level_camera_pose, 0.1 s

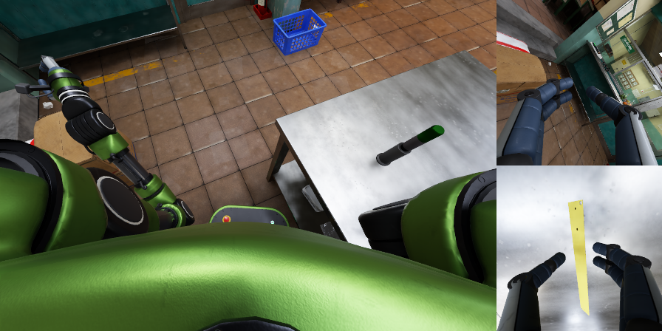R 853 504 68, 0 100 0, -37 0 93, 40, tips 0 -29 145, 12 28 147, -12 28 147. L -571 368 414, -83 17 53, 24 -75 62, 19, tips 0 19 145, 12 -18 147, -12 -18 147. Base. Camera 1319, 0 93 36, 100 0 0
R713626267500600500463500593040t500500500i500500500m500500500 L357592353417517553524425562019t500500500i500500500m500500500 B500500500

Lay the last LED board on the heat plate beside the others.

R715626268500600500463500593044t500498500i500502500m500502500 Lt500499500i500501500m500499500
